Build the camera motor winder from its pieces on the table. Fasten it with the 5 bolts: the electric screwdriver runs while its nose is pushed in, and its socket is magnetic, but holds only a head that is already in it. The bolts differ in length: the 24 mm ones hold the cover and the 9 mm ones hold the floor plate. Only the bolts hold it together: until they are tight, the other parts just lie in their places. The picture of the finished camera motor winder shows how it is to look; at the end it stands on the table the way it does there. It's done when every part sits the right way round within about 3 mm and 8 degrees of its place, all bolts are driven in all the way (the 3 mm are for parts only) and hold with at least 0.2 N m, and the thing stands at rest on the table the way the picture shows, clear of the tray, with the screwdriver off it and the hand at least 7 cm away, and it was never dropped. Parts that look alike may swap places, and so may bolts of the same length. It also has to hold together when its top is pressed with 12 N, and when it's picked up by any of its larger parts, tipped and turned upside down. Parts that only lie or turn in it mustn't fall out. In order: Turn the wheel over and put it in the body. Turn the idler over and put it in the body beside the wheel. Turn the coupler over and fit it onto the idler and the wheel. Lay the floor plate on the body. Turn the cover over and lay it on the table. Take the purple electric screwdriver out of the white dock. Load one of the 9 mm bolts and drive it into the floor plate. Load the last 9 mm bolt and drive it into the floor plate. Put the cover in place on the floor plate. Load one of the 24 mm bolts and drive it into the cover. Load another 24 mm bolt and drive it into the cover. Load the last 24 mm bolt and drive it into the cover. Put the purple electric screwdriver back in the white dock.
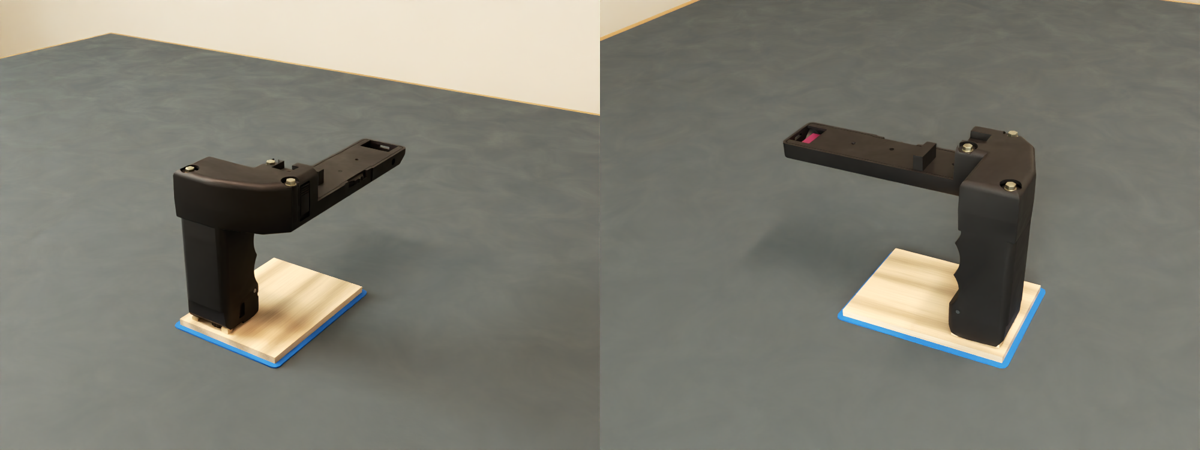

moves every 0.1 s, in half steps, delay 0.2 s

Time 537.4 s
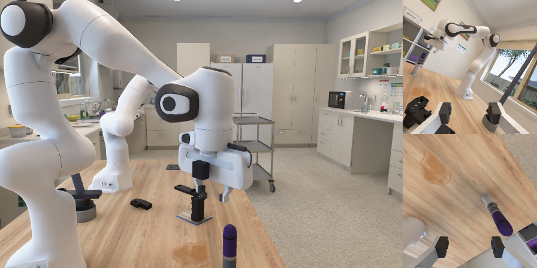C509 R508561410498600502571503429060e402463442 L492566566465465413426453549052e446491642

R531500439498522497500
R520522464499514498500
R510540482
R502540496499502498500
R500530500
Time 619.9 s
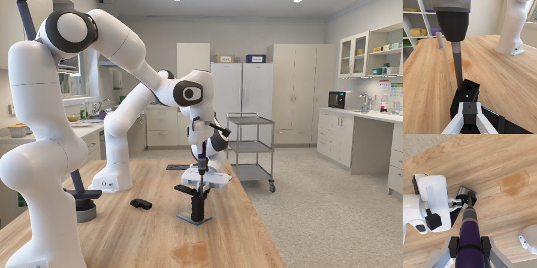C509 R501557514500600501470500404030e410465448 L499600523471528408405497530000e457498627

R503472501e494498494
R501478502
R500488500
hold
hold
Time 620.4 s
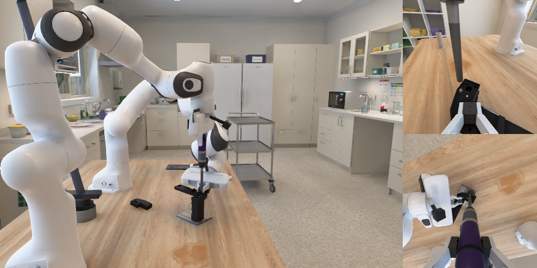C509 R501550514499600500470500405030e407464448 L499600523471528408405497530000e457498627

R502498499
hold
R500498500
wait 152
L498504497
L498500497
L498492501
L500478507497500495500
L507464519502500492500
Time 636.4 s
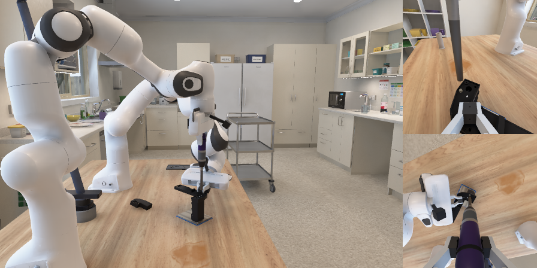C509 R501550514499600500470500404030e407464448 L499599523471527408405497530000e457498627

L513456537510500489500
R500494500 L512460554513502487500
R500488500500498500500 L504468568515504486500
R500476500500494500500 L493484580516504488517
R500462500500492500500 L482500589516504488500
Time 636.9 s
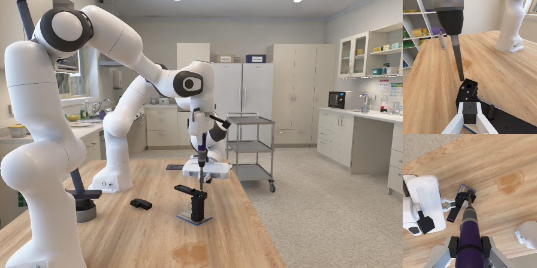C509 R501550514499600500470500405030e407464448 L501591531473534410405503530000e449488627

R500452507499492498500 L474510596516506488500
R499452522499492498500 L472514599518506487500
R503458543500490500500 L471514602518506487500
R505470565500490500500 L470514603518506487500
R505478581500490500500 L470516603518506487500
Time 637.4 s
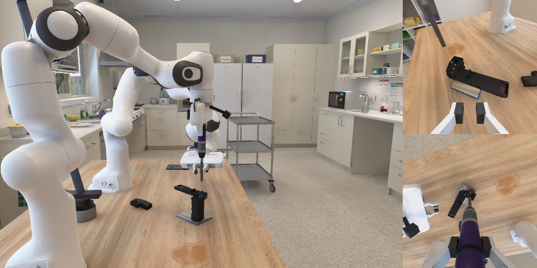C509 R501540516500600500477500403030e405464448 L496591554475551417407510534017e434476626

R504478587502488499500 L470516600517506490500
R505480577502490499500 L470516600517506490500
R504486556502494499500 L473514601519508488500
R502492534 L475512600519508488500
R501496513501498502500 L475512600519508488500
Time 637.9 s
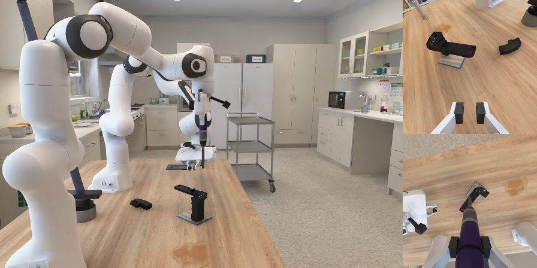C509 R502534536500600499486499401030e420467449 L488595581479565427410516540017e422469623

L473514601519508488500
L470514603520506490500
R500498500 L468514604520506490500
L470514603518508491500
L470514603518508491500
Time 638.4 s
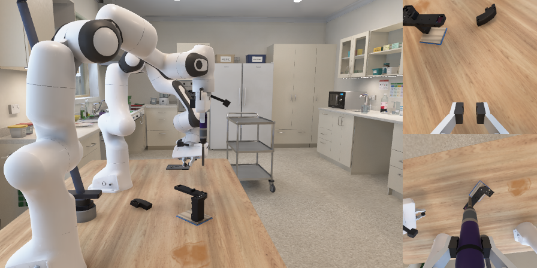C509 R502533540499600500488500401030e424468450 L480598608482578440415518549017e415467621

L470512600520508490500
L471510598520508490500
L475510600520508490500
L477510603520508490500
L473512606521508492500
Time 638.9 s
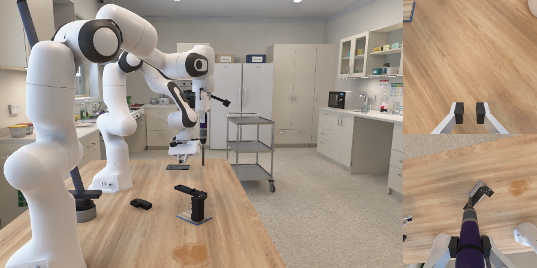C509 R502533540500600500488500401030e424468450 L472601635486588455420517558017e411466623

L471512605521508492500
L472514604519508493500
L474514603519508493500
L474514598521508492500
L471512598521508492500
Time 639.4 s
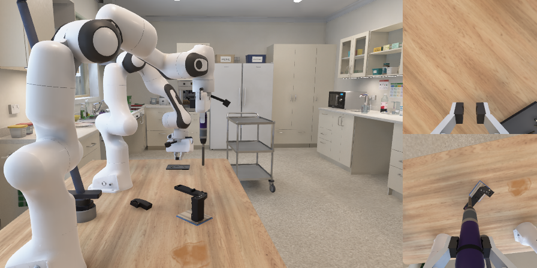C509 R502533540500600500488500401030e424468450 L465604662491595471426513566017e409466629

L470514600521508492500e493510542
L471514602521508492500
L471514602519508493500
R500498500 L474518596517508494500
L479526576516506495500
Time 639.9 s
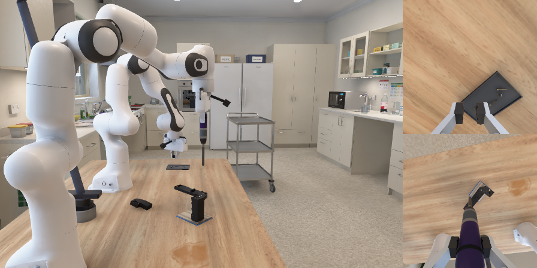C509 R502533540500600500488500401030e424468450 L457608689496599488432506573017e408469639

L487536548512504497500
L496548524506502499500
L500552507
L500542500
L502526499
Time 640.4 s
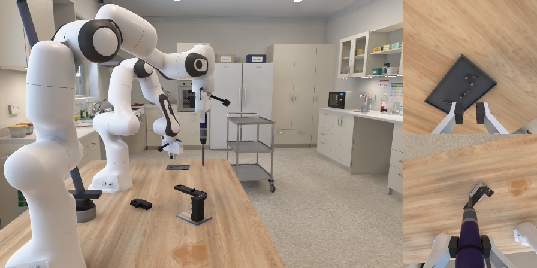C509 R502533540500600500488500401030e424468450 L453615705499600499436500577017e410474651

L502512499
hold
hold
hold
hold
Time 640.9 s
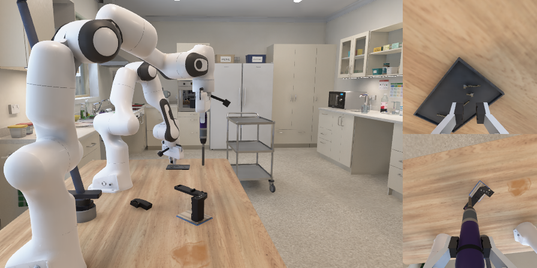C509 R502533540500600500488500401030e424468450 L453621706500600500436500577017e413478656

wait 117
L500506500
L500510500
L500518500502498499500
L501520502
L502520499
L502514499
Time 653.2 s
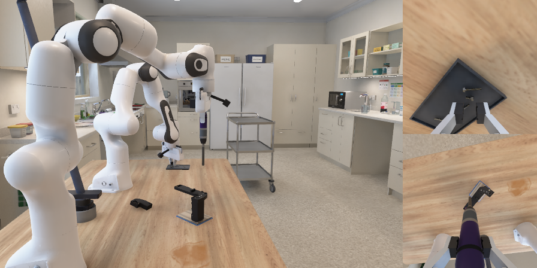C509 R502533540500600500488500401030e424468450 L453624706500600500436500577017e414479657

L500508500
L498506501
L500502500
hold
L500500500500500500497
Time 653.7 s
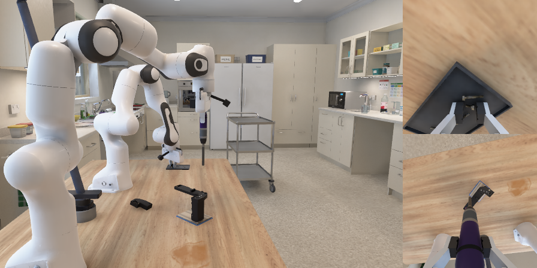C509 R502533540500600500488500401030e424468450 L453627706500600500436500577017e416481660

L500500500
L500500500500500500497
L500500500500500500497
hold
L500500500500500500497
L500500500500500500497
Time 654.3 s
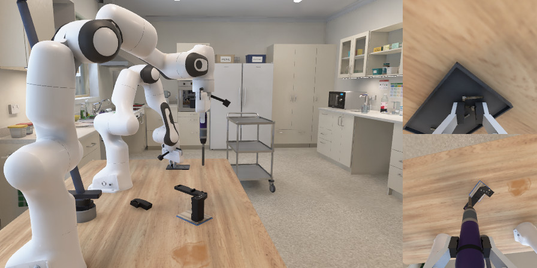C509 R502533540500600500488500401030e424468450 L453627705500600500436500577013e416481660

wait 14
L500496500
L500492500
L502486496
L508486490
L514490484
L520500479
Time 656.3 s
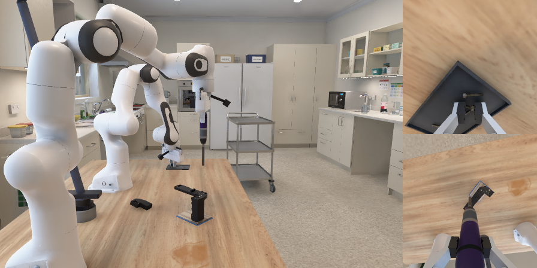C509 R502533540500600500488500401030e424468450 L453626705500600500436500577012e415480659

L518508480
L510514487
L504512495
L502508499
hold
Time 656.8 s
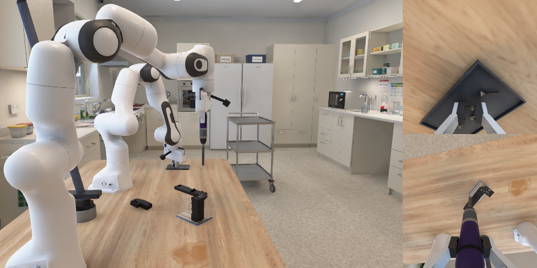C509 R502533540500600500488500401030e424468450 L457626701500600500436500577012e418480657

L500502500500500500505
hold
hold
hold
hold
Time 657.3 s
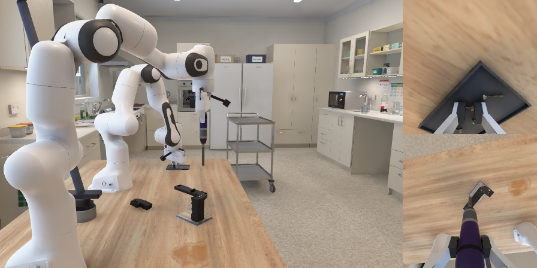C509 R502533540500600500488500401030e424468450 L457627701500600500436500577016e418481658

L500498500
L498492501
L497488499500508500500
L500486500500518500497
L502488499500534500500
L503492498500548500500e478496506
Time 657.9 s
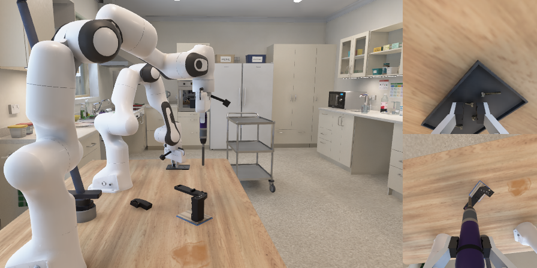C509 R502533540500600500488500401030e424468450 L457625701500600500439500579017e417480657

L501496497500558500496
L502496499499562498500
L503496498499562498500
L501496497500560500500
L501496497500562500500
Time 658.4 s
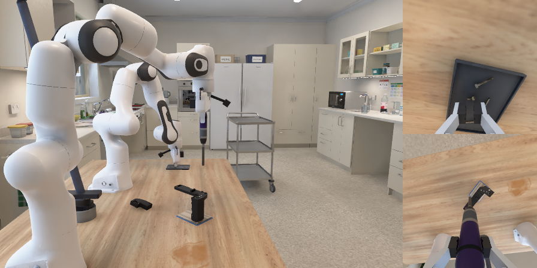C509 R502533540500600500488500401030e424468450 L458623700500600500484500599010e413479658

L501496497500562500500
L503496498498562501500
L502496496498562501500
L502496496500560500500
L502496496499556498500
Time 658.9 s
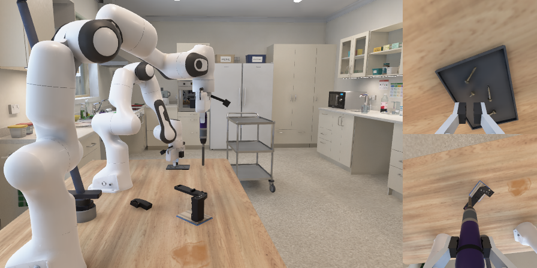C509 R502533540500600500488500401030e424468450 L458622700500600500542500591010e409479660

L502496499499546498500
L500498500500532500500
L502500499500518500500
hold
hold
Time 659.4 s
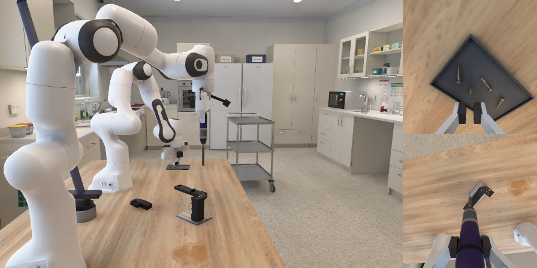C509 R502533540500600500488500401030e424468450 L458622699500600500576500565010e406479661

hold
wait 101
L499504498
L501512497
L502520499
L502520499
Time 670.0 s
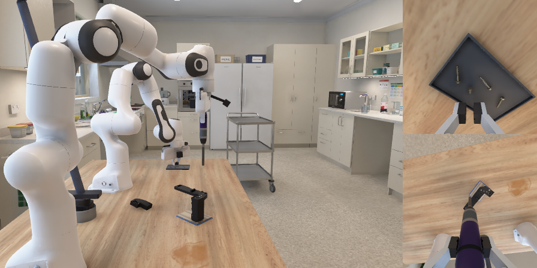C509 R502533540500600500488500401030e424468450 L458622699500600499577500564010e405479661

L500518500
L500514500
L501510502
hold
L500502500
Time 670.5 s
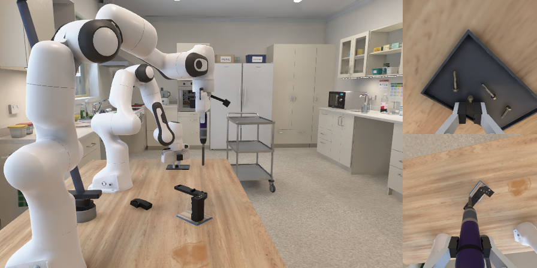C509 R502533540500600500488500401030e424468450 L459627699500600499577500564010e408482664

L500500500500500500497
hold
L500500500500500500497
L500500500500500500497
hold
